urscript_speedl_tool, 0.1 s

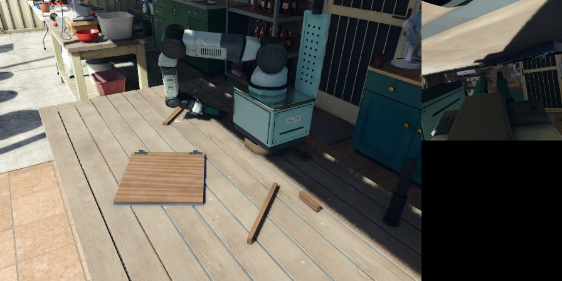R 20 691 1510, 86 42 27, -30 1 95, 24. Camera 729, 0 49 87, 100 0 0

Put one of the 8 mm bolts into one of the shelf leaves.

speedl(in_tool([0.022, 0.003, 0.014, -0.01, -0.04, 0.02]), a=5)
rq_move(189)
